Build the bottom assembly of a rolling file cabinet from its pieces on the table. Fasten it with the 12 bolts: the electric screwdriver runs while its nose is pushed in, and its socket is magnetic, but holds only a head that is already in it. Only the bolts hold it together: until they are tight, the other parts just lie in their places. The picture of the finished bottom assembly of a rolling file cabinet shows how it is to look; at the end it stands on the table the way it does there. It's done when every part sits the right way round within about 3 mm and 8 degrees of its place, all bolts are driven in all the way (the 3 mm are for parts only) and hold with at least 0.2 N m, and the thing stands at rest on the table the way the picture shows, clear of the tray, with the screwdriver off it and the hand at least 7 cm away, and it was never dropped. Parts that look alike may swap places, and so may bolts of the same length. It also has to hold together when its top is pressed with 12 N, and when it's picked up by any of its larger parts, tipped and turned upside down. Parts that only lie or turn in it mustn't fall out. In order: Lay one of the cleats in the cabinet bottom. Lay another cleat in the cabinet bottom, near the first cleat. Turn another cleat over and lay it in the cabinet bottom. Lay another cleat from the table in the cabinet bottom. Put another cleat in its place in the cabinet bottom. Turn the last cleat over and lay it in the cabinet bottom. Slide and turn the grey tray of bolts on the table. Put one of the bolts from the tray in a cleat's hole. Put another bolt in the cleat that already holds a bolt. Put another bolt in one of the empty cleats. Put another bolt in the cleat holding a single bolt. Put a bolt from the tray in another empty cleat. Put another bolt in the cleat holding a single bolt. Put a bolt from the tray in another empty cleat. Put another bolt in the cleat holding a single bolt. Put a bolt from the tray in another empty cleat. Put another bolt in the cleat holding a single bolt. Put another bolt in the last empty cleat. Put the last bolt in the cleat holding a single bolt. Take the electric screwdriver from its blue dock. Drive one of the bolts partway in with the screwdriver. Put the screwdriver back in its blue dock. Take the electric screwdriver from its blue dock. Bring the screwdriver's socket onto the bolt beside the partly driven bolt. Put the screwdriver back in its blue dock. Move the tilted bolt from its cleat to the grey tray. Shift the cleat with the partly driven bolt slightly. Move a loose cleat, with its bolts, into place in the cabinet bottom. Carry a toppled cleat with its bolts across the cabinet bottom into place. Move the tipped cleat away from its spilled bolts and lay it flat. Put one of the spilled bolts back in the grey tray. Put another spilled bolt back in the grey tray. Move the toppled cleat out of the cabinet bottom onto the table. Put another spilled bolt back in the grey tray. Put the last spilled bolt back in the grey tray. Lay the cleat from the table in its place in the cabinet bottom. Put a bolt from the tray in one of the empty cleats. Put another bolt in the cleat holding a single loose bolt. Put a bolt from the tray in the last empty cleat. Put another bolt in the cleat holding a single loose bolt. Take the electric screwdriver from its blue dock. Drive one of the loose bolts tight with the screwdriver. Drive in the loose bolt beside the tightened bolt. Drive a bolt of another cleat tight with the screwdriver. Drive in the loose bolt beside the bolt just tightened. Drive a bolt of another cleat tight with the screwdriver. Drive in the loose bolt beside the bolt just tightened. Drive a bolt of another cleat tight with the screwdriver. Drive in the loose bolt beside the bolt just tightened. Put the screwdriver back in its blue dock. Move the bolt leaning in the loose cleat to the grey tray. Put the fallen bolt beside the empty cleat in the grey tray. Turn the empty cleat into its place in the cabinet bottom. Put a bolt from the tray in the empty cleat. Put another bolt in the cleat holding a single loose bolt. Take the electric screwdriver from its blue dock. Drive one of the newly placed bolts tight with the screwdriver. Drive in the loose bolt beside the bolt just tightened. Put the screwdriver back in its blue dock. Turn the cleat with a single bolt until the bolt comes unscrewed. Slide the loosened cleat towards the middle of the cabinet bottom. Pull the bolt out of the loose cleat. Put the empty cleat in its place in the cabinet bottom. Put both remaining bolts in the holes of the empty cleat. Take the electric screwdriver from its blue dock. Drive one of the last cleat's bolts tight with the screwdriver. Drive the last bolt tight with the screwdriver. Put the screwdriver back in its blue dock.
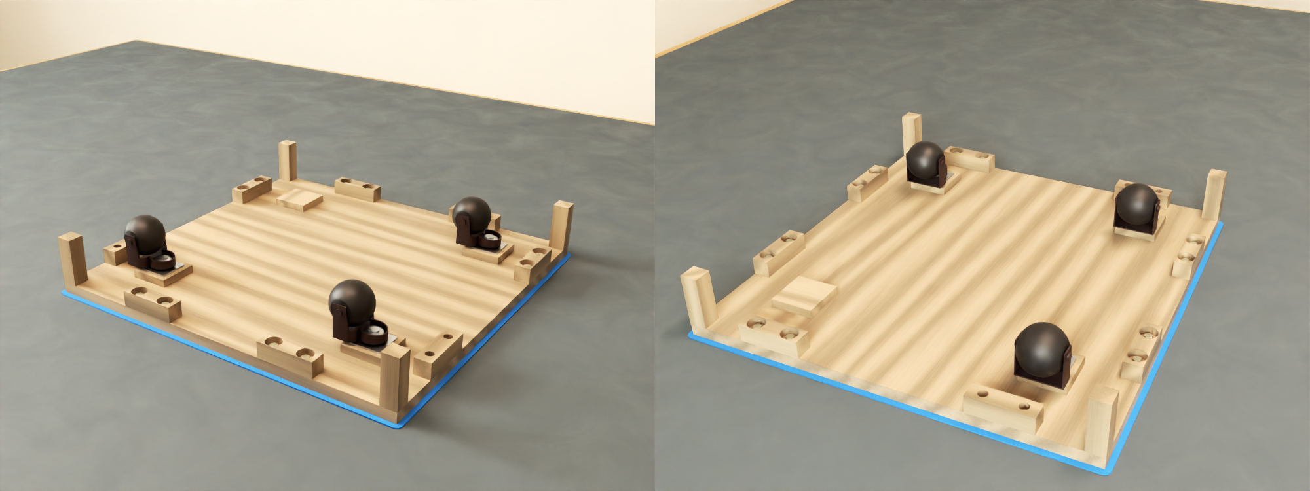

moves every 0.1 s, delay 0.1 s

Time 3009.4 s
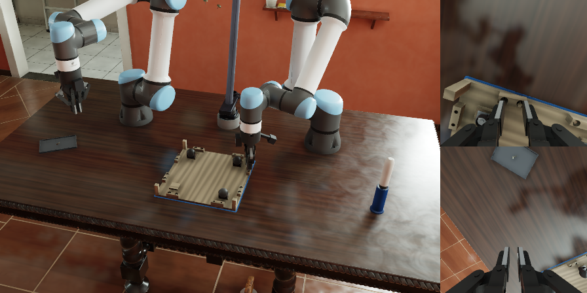C534 R373701607500600500570500571011 L529756598501600501498501400025

L501500500500541500500
L500500500500541500500
L500500500500541500500
L500500500500541500500
L500500500500541501500
